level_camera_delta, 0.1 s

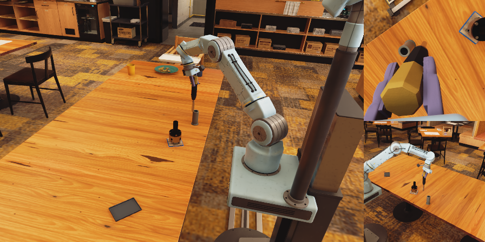R 92 571 1435, 30 93 -20, -54 0 -84, 30. Base. Camera 881, 2 49 87, 100 -4 0

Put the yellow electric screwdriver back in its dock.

R517496543500496500491 B500500500
